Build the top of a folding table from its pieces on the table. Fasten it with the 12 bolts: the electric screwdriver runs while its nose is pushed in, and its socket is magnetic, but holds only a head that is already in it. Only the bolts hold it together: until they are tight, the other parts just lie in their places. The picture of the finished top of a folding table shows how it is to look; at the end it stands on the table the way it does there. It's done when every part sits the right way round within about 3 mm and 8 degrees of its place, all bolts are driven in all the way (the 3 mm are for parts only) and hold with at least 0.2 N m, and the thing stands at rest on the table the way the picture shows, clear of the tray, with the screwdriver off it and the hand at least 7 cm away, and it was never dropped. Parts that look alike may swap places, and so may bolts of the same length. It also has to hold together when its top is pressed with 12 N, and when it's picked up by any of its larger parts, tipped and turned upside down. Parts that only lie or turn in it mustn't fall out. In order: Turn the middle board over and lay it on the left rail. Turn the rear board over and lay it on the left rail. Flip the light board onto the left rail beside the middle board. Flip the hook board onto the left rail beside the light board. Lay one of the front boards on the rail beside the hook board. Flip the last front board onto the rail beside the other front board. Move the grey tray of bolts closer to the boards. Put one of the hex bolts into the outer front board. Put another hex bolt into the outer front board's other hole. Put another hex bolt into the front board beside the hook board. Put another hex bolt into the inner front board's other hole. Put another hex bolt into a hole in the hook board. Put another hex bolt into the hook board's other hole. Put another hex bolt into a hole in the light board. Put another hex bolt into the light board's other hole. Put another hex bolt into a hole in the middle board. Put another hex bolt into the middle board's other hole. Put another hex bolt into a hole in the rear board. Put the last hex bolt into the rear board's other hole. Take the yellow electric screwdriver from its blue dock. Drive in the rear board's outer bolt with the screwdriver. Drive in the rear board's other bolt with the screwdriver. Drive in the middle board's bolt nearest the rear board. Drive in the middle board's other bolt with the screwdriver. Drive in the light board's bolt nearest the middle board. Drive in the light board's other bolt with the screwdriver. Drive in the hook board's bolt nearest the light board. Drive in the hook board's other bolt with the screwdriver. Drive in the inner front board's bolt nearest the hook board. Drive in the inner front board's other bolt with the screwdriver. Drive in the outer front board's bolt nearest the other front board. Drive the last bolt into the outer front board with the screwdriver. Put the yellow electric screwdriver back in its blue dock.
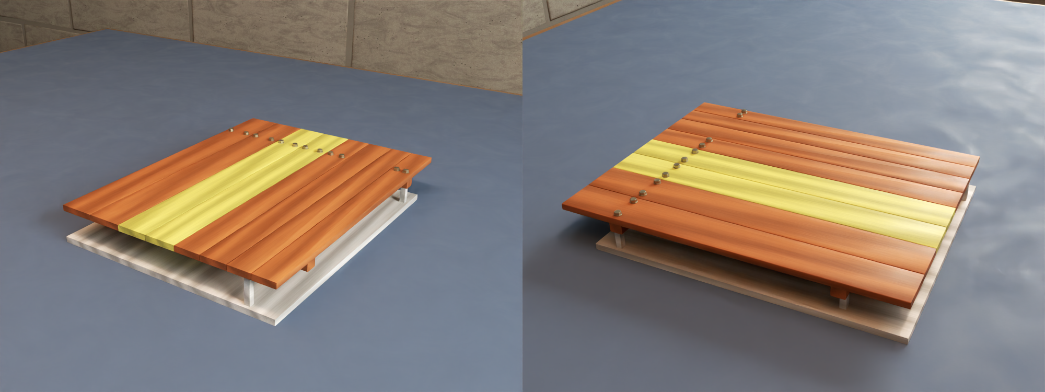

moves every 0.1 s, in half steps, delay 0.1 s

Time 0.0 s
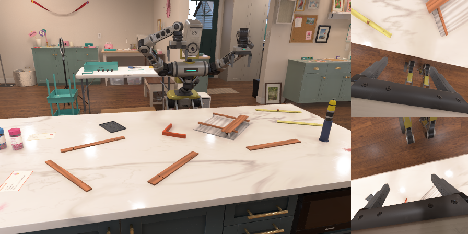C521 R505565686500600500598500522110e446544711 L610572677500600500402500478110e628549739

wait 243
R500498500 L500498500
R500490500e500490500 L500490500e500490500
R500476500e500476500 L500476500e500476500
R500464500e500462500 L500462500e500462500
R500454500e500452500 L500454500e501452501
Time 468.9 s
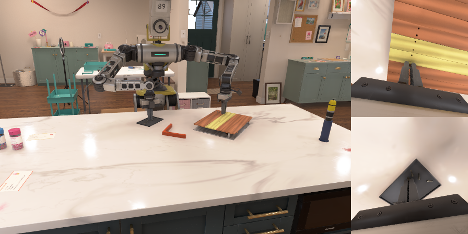C521 R463647618501600500591500542002e391590618 L578637625499600500445500417006e600564692

L500504500501500501500
L500502500
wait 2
R500500500 L500500500
hold
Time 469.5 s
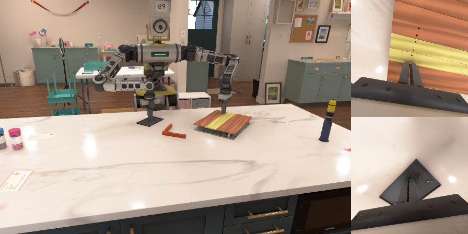C521 R463647618501600500591500542002e391590618 L578637625499600501445500417006e600565692

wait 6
R500492500
R499480499 L500498500
R499460499
R500442500 L500498500500500500514
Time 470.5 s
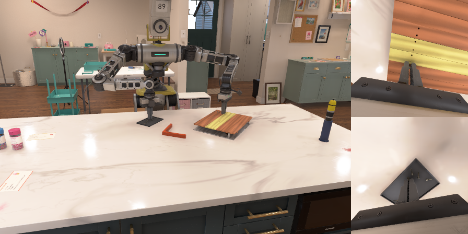C521 R463644618501600500591500542002e391590618 L578637625499600501445500417006e600564692

R507434502501502499500 L500500500500500500509
R515436502506508495500 L500500500
R537450505514520485500
R562470506524534473500
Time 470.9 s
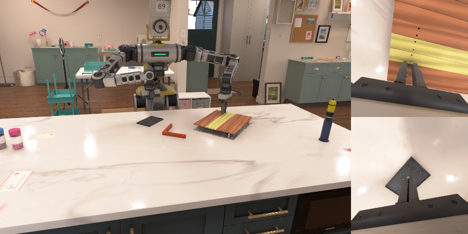C521 R467629619506600504593493536002e392585614 L578636625499600501445500417015e600564692

R583486509534546466500
R596494511545552463500
R601496511551554465500 L500494500
R602494508557552468500 L500486500
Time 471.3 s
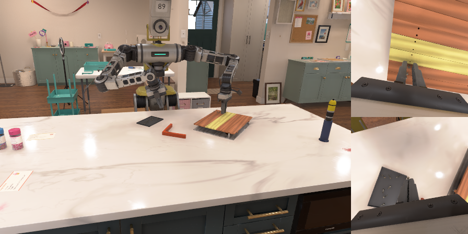C521 R484627621532592523594467500002e395590616 L578636625499600501445500417015e600564692

R602492506561550469500 L492474500500502500500
R600494504564546472500 L480464499500506500500
R599494505568542477500 L459458496500512500500
R600490504572536478500e566552538 L435458494500516500500
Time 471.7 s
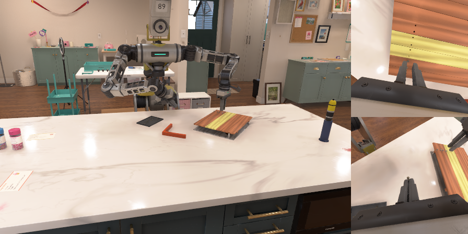C521 R508625622564561546575463445002e406603622 L573629625499600500441500419015e600563691

R599490503575530481500 L417458494500520500500
R598492504575524484500 L411458494500524500500
R587494510563518486500 L411458494500526500500
R574496517547512490500 L410460492500524500500
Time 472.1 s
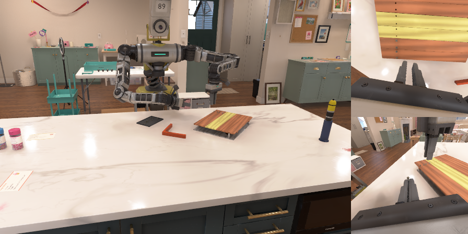C521 R528623623579524556560491420002e424611630 L555620624499600500428500430015e598564682

R553500517527506494500 L415468495500522500500
R532502514 L428478498500520500500
R514502509 L450490499500514500500
R504502504500500500500 L472500498500508500500
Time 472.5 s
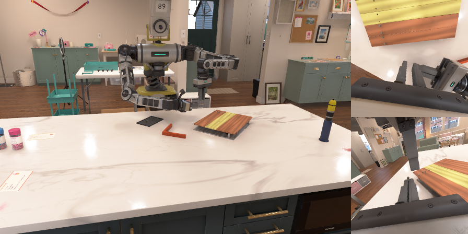C521 R536623626581515557557500418002e431612633 L540614623500600500419500441015e594565671

L487504498
hold
hold
hold
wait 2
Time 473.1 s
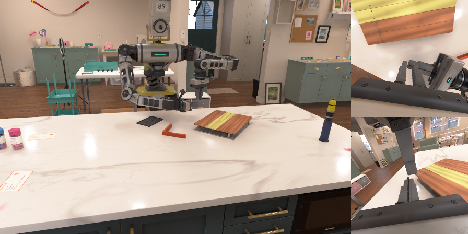C521 R536623626581515557557500418002e431612633 L538615623500600500418500442015e593565669

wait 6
L499502501
L498508504
L495516507
L495520507
L495520507
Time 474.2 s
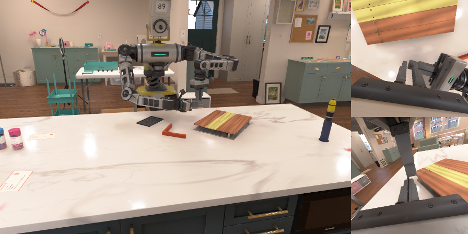C521 R536623626581515557557500418002e431612633 L538617624500600500418500442015e593566670

L498516504
L500510500
hold
hold
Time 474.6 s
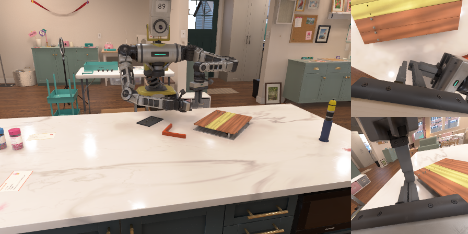C521 R536623626581516557557500418002e431612633 L537620624500600500418500442015e593567670

L500502500500500500495
hold
hold
L500500500500500500490
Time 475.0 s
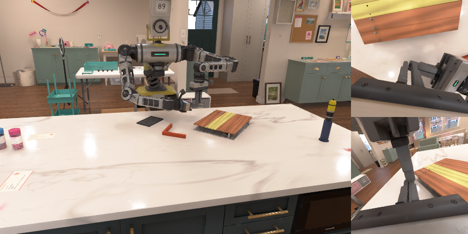C521 R536623626581515557557500418002e431612633 L537620624500600500418500442010e593567670

hold
L500502500
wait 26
R500498500500500500514
R500498500500500500508
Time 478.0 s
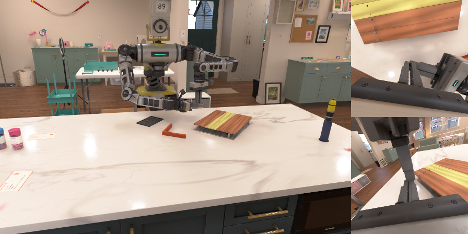C521 R536623626581516557557500418013e431612633 L537620624500600500418500442006e593567670

hold
hold
R496500498 L500498500
R489498494 L500492500
R471498486496500504500 L510488499500498500500
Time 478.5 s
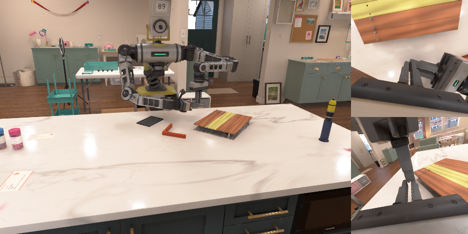C521 R536623626581515557557500418010e430612632 L537619624500600500418500442006e593567670

R449504479491500514500 L528488502500494500500
R427510479482500525500 L552496501500488500500
R410518481471500537500 L574512498500482500500
R399524480465498548500 L589524498500478500500
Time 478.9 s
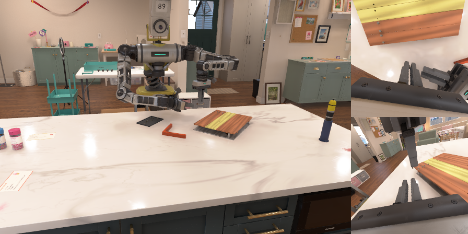C521 R526623622579528555557499418010e421610629 L543618625500600500421500439006e595566675

R394526477463498552500e424456463 L599528500499476499500
R389526478462498553500 L603530501499476499500e515484556
R386524481462498553500 L600530501500476500500
R385522480460496552500 L592530501500478500500
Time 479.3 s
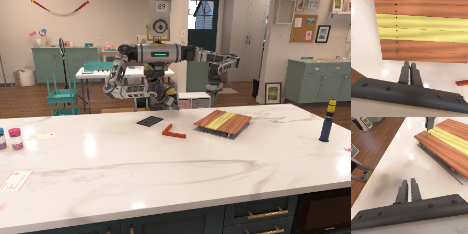C521 R503629618561567542558498419010e404601622 L564624624500600500433500426006e599563687

R384522478462496553500 L576532501499480499500
R384522478462498553500 L555528502499486499500
R386522481462498553500 L531522502499492499500
R400526485468498548500 L513514499
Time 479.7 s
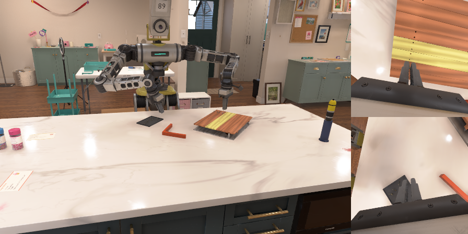C521 R479633613529594519560498420010e393591618 L580630624500600500444499417006e600563693

R426532489477498537500
R454534493485498525500 L500502500
R482528498
R497520500
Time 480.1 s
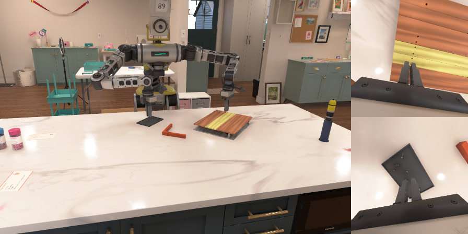C521 R461640611501600500561499421010e389588618 L582632624500600499445499416006e600563693

hold
R501502501499500501500
hold
hold
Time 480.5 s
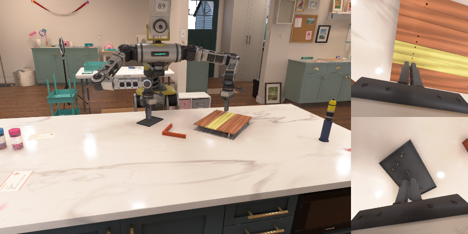C521 R462642611500600499562499421010e390589618 L582632624500600499445499416006e600563693

hold
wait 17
R503502500500498500505 L499500499
R507504505 L497502497
R512506508500496500500 L495504497
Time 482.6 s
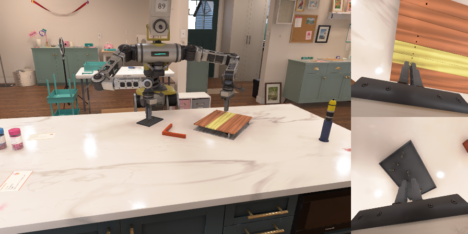C521 R462642611500600499562499422015e390589618 L582632624500600499445499416006e600563693

R516508512500492500497 L495506497
R518510514500492500500 L496506498
R512508508
R505508503 L500504500
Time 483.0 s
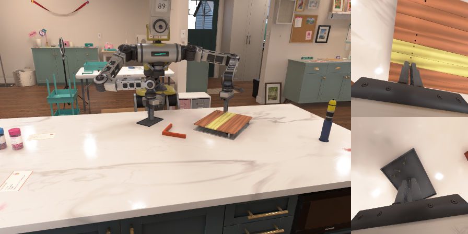C521 R465644614500600499566500425012e393590617 L581633624500600499445499416006e600564692

R501512501 L499504501
R501514501 L499504501
R500510500 L500504500
R500506500 L501506499
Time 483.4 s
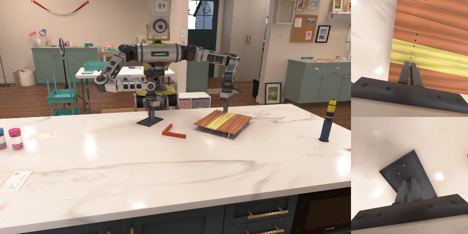C521 R466646614500600499566500425012e394591618 L580634624500600499445499416006e600564692

L501508499
L500506500
L500506500
R500502500501500501503
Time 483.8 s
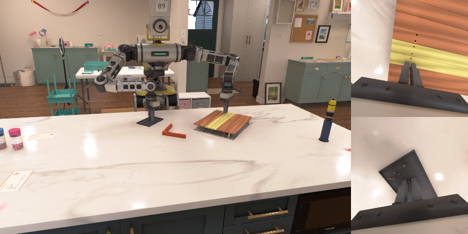C521 R466647614500600499566499425012e394591618 L581635624500600499445499416006e600564692

R500502500501500501503 L500508500
R500502500500500500485
hold
hold
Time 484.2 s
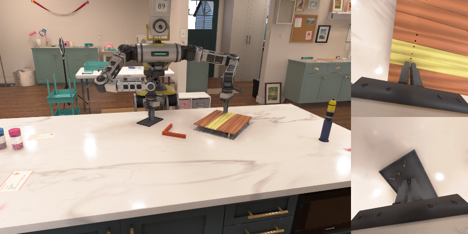C521 R466647614500600500566500425006e394591618 L581635624500600499445499416006e600564692

hold
R500500500
R500494500
R500492497
R500494497
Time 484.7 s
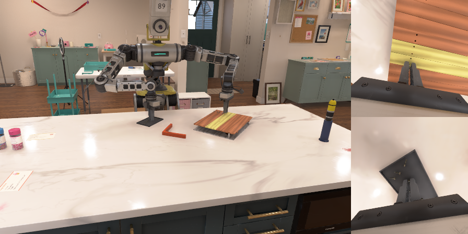C521 R466646614500600500566500425006e394591618 L581635624500600499445500416006e600564692

R504498502
R515500508
R519500510
hold
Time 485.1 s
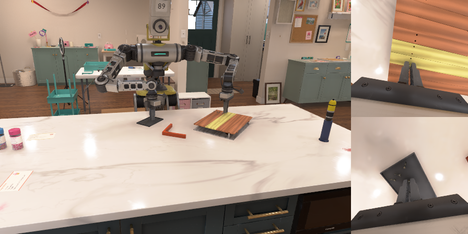C521 R468645615500600500566500425006e395591617 L581635624500600499445500416006e600564692

R503500500
R501504499
R501506499500500500514
R500506500500500500503
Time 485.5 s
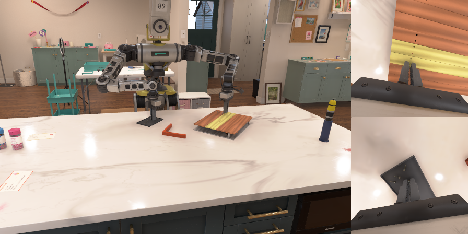C521 R468646615500600500566500425006e396592617 L581635624500600499445500416006e600564692

hold
R497500497
R495498494
R492498491
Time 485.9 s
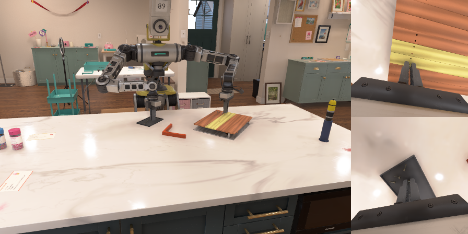C521 R468646615500600500566500425008e396592617 L581635624500600499445500416006e600564692

R493500493
R497502497
R500504497
hold
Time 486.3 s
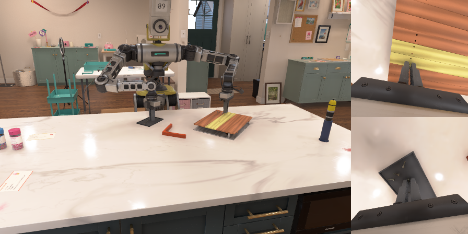C521 R467646614500600500566500425008e395591617 L581635624500600499445500416006e600564692

hold
R500500500500500500503
R500500500500500500503
hold
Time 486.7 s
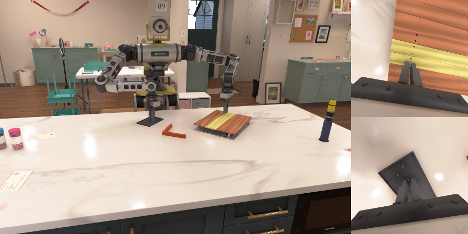C521 R467646614500600499566500425011e395591617 L581635624500600499445500416006e600564692

R500500500500500500489
hold
hold
hold
hold
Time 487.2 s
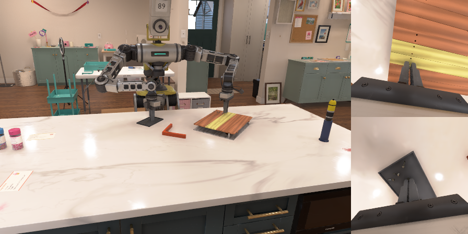C521 R467646614500600499566499425002e394591617 L581635624500600499445499416006e600564692

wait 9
L500504500
L500502500
L499500499
L497502500
L497504500
L500506500
hold
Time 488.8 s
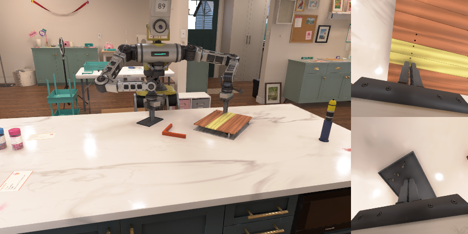C521 R467646614500600499566499425002e394591617 L580635624500600499445499416006e600564692

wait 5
L500502500
hold
L501502501
hold
L501506501
hold
